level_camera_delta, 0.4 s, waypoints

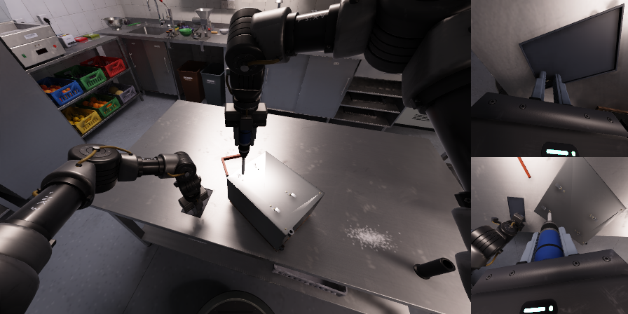R 28 373 416, 0 100 1, 100 0 1, 37. L -170 747 376, 0 100 -1, 75 0 66, 16. Base. Camera 1523, 0 73 68, 100 0 0

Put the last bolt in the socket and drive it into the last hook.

R500499499500500500464 L500500500500500500496 B500500500
